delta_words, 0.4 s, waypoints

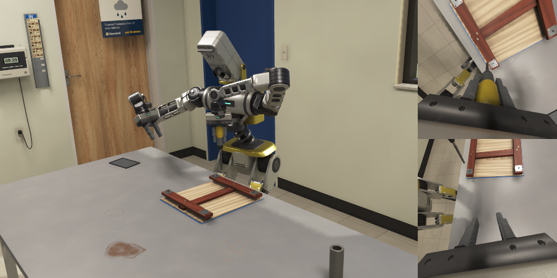R -284 566 2000, 45 82 -36, -63 0 -78, 40. L 22 557 1857, 0 100 -1, -99 0 10, 34. Base. Camera 1529, -1 29 96, 100 5 0

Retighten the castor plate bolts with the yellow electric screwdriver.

R right 0 tipaway 0 L left 8 down 11 away 11 ccw 2 close 34 B500500500
